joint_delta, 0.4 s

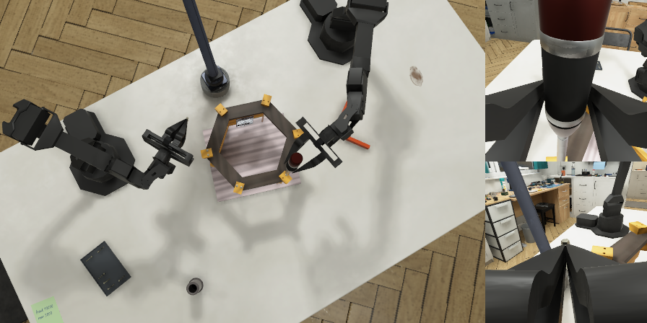R joints 34 -18 134 84 82 63, 153 -163 268, -49 86 -15, 86 50 3, 0. L joints 39 11 78 65 44 108, 416 15 355, 16 -94 -29, -99 -16 -1, 30. Camera 515 -192 1414, -16 10 -98, 50 87 0

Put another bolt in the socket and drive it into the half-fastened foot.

L500500500500500500495
